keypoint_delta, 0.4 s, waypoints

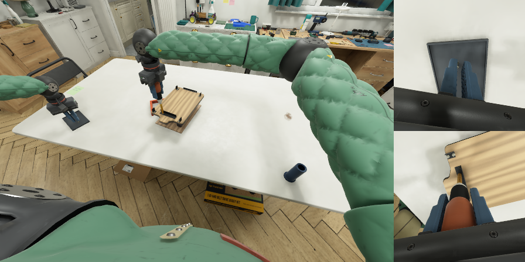R -178 390 559, 0 100 2, 49 -2 87, 34. L -680 568 567, 0 100 0, -84 -1 -55, 9. Camera 605, 0 76 65, 100 0 0

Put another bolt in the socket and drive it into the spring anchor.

R502502500516499530483500470 L500500500496499497504500502
